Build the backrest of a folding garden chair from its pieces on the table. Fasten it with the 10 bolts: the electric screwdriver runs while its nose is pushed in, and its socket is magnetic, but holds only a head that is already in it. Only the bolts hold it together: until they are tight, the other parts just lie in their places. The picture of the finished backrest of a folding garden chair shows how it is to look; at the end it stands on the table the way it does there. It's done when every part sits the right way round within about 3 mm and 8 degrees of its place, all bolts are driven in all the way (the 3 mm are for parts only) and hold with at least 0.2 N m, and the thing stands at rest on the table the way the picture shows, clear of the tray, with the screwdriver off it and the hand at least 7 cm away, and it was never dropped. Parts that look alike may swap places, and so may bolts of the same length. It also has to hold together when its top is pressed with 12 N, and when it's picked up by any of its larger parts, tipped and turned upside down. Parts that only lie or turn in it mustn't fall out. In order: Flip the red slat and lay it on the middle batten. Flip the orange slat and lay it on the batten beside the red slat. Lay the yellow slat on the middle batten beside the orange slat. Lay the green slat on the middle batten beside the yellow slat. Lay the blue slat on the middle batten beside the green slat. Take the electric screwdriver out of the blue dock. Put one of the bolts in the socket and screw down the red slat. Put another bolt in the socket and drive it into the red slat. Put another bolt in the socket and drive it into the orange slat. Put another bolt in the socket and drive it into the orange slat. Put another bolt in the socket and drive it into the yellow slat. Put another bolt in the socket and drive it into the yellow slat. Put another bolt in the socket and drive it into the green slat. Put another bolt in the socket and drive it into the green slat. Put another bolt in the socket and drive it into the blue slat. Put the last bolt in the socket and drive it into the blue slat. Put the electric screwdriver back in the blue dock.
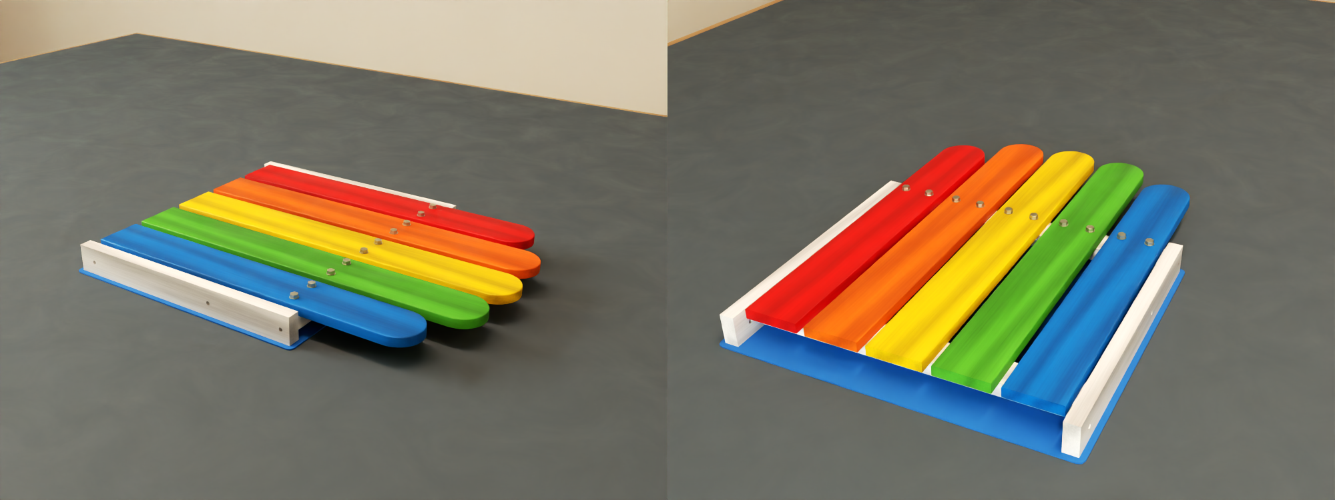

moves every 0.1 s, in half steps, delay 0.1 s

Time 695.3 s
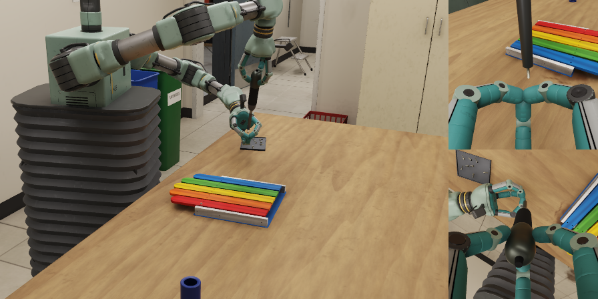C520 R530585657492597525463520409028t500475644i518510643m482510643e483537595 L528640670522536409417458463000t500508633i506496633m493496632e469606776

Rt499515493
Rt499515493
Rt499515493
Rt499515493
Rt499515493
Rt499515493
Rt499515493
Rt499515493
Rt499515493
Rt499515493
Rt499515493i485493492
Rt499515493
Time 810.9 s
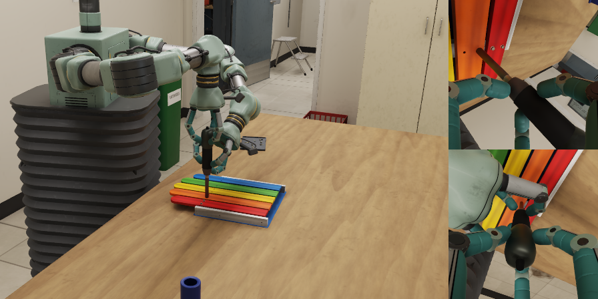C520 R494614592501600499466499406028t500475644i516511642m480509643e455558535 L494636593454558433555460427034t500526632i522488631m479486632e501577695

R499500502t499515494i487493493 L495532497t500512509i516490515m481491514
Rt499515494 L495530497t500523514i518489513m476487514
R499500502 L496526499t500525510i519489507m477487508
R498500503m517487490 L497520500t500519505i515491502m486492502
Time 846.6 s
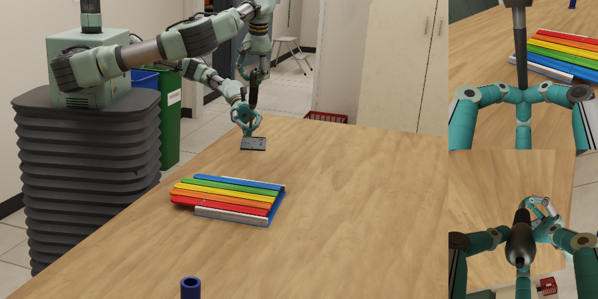C520 R529585660498598521455480587028t500475644i518510643m482510643e486545595 L529633670523533408416459464000t500508633i506496634m493496633e471600778

Rt499515493 L495530507504500501500i496502497
Rt499515493 L494528508506500502500
Rt499515493m517486489 L493524507t500497498
Rt499515493
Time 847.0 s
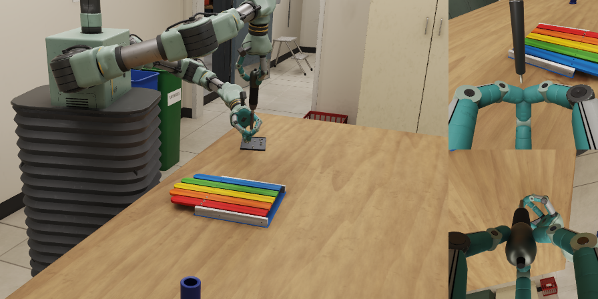C520 R529585660498598521455480587028t500475644i518510643m482510643e486545595 L528638672523535409416460463000t500508634i506496634m493497633e470603778

Rt499515493
Rt499515493
Rt499515493
Rt499515493i487493493
Rt499515493
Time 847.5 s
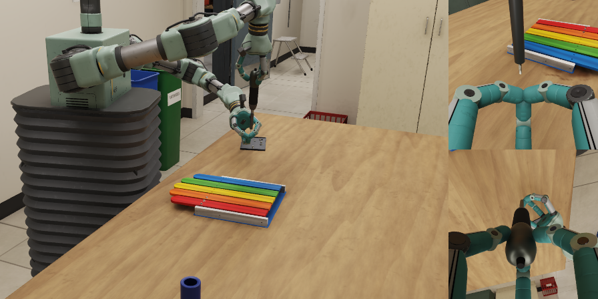C520 R529585660498598521455480587028t500475644i518510643m482510643e486545595 L528640672523536409416459463000t500508634i506496634m493497633e469603778

Rt499515493
Rt499515493
Rt499515493
Rt499515493
Rt499515493
Rt499515493
Rt499515493
Rt499515493
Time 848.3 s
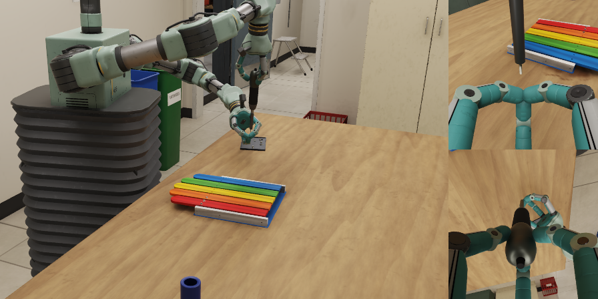C520 R529585660498598521455480587028t500475644i518510643m482510643e486545595 L528640672523536409416459463000t500508634i506496634m493497633e469603778

Rt499515493
Rt499515493
Rt499515493
Rt499515493
Rt499515493
Rt499515493
Rt499515493
Rt499515493
Rt499515493m517487489
Rt499515493
Rt499515493i486493493
Rt499515493
Rt499515493
Rt499515493
Rt499515493
Rt499515493
Rt499515493
Rt499515493
Rt499515493
Rt499515493
Rt499515493
Rt499515493
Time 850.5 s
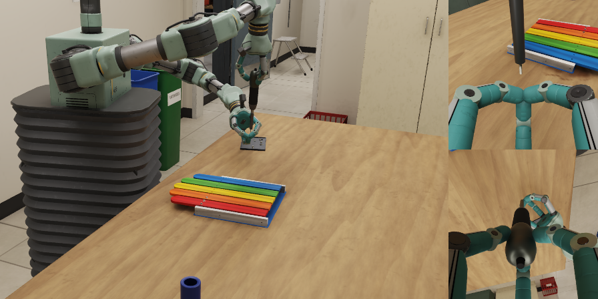C520 R529585660498598521455480587028t500475644i518510643m482510643e486545595 L528640672523536409416459463000t500508634i506496634m493497633e469603778

Rt499515493
Rt499515493
Rt499515493 L497496500t500495496i494504495m506503495
Rt499515493 L496494509t500491493i488507490m511506491
R495494494t499515493 L492492514500500503500m512506490
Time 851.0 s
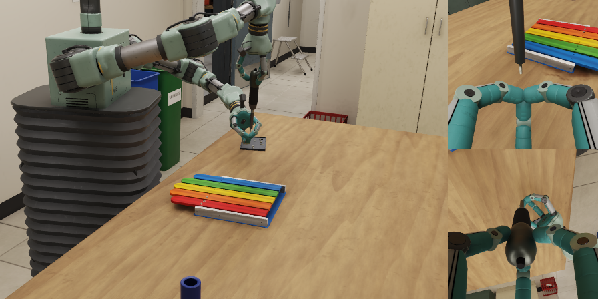C520 R529585660498598521455480587028t500475644i518510643m482510643e486545595 L528640673522536409416459463000t500507633i505497633m494497632e469603778

R489494485500494497500t499515493 L487488515500500510500t500496496i494504494m506503495
R480494469500486497500t499515493 L482482502502500521500t500504499i502498498m499499499
R473494449499476494500t499515493 L477476481502498538500t500510501i509494500m492495501
R465496428497468493500t499515493 L475474453504496557500t500506501i506496501m495496501e550450474
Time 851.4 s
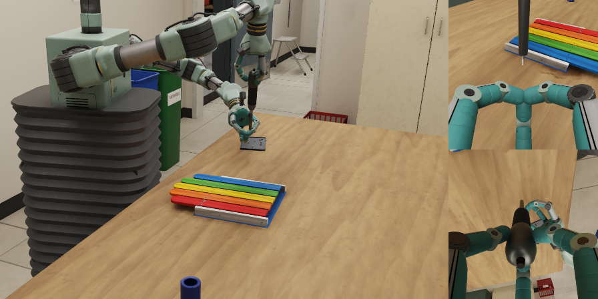C520 R527585656499598521449482584028t500475644i518510643m482510643e485545590 L525638674519539410422450463003t500510632i508496632m492496631e469599779

R455498411497460490500t499515493 L471474420505494575500t500511501i511493501m489493501
R449502400497454490500t499515493 L469476395510494586500t500505500i505497501m495497501
R446504393497450490500t499515493 L467480381516492592500t500512501i510494500m490494500
R446508390496448492500t499515493 L467484378519488594500t500504500i504498500m496498500
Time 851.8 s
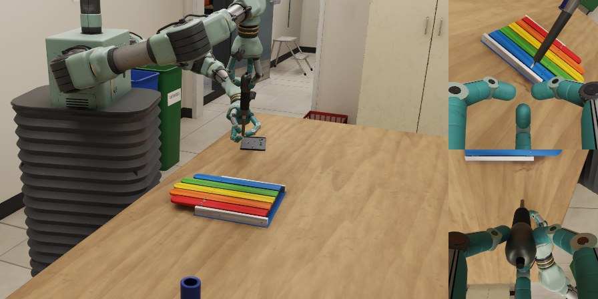C520 R519586639500598519427487567028t500475644i518510643m482510643e479545572 L520634658500548412456421457024t500521633i517490633m483490633e484590768

R444514392496448492500t499515493 L465490377523486595500t500510500i510495500m490495500
R441522394496448492500t499515493 L465496380529484594500t500503499i504498500m497498500e576458362
R439528395496450492500t499515493 L467502378534482590500t500508501i508496501m492495501
R441532397496450492500t499515493 L468508379539482587500i505497501m495497501
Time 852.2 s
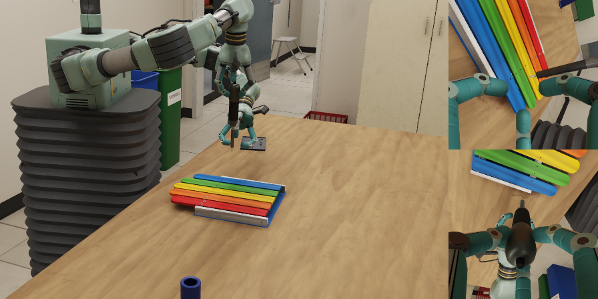C520 R509590620500599516409493541028t500475644i518510643m482510643e470547554 L514634636477555420510419442041t500529633i525486633m476486633e497582745

R445536397497452493500t499515493 L467512381541482581500
R448540404497452493500t499515493 L465518387539484569500
R451544411496456495500t499515493 L464520398532486555500
R457544423496462495500t499515493 L464520416524488539500
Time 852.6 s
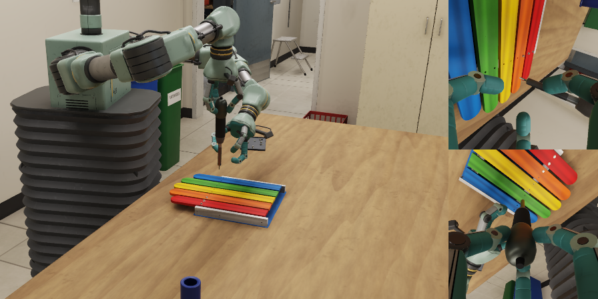C520 R500598602500599514401498513028t500475644i518510643m482510643e458552539 L508637616458559430547448428049t500533634i528484634m472484634e503580718

R465542438498470496500t499515493 L468518438515492523500
R476536458498478496500t499515493 L471516458509496511500
R486530478498486499500t499515493 L478512472
R494522491t499515493 L484506484
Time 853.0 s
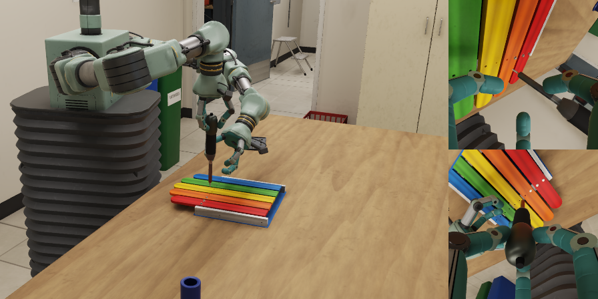C520 R496605592500599513400500497028t500475644i518510643m482510643e450556532 L502641606454559434555460427050t500533634i528484634m472484634e503582707

R498516499t499515493
R497508500t499515493
R497502500498500499500t499515493
Rt499515493
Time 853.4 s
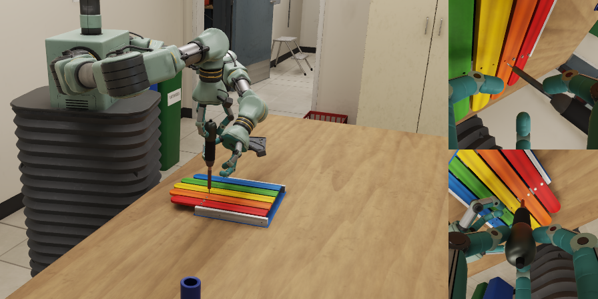C520 R496608591499599513400500496028t500475644i518510643m482510643e450558532 L502641605454559433555460427050t500533634i528484634m472484634e502583706

R498496503t499515493
Rt499515493
Rt499515493i486492492
Rt499515493
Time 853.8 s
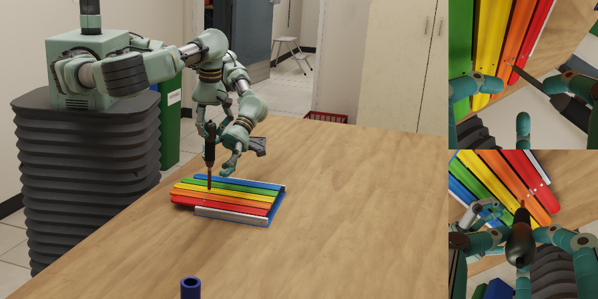C520 R496608591500599512400500496028t500475644i518510643m482510643e450557532 L502641605454559433555460427050t500533634i528484634m472484634e503583706

Rt499515493
Rt499515493i487492493
Rt499515493
Rt499515493
Rt499515493
Rt499515493
Rt499515493
Rt499515493
Rt499515493
Rt499515493
Rt499515493
Rt499515493
Rt499515493
Rt499515493
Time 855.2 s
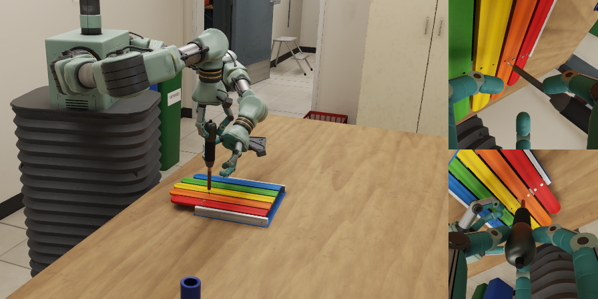C520 R496608592500599512400500496028t500475644i518510643m482510643e450557532 L502641605454559433555460427050t500533634i528484634m472484634e503583706

Rt499515493
Rt499515493
Rt499515493
Rt499515493
Rt499515493
Rt499515493
Rt499515493
Rt499515493
Rt499515493
Rt499515493
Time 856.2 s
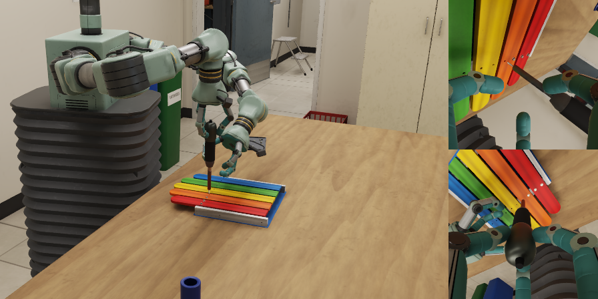C520 R496608592500599512400500496028t500475644i518510643m482510643e450557532 L502641605454559433555460427050t500533634i528484634m472484634e503583706

Rt499515493
Rt499515493
Rt499515493
Rt499515493
Rt499515493
Rt499515493
Rt499515493
Rt499515493
Rt499515493
Rt499515493
Rt499515493
Rt499515493
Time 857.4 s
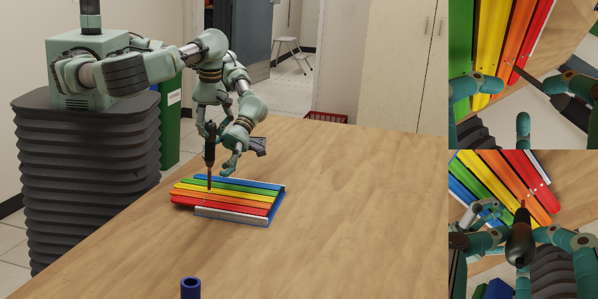C520 R496608592500599512400500496028t500475644i518510643m482510643e450557532 L502641605454559433555460427050t500533634i528484634m472484634e503583706

Rt499515493
Rt499515493
Rt499515493
Rt499515493
Rt499515493
Rt499515493
Rt499515493
Rt499515493
Rt499515493
Rt499515493
Rt499515493
Rt499515493
Rt499515493
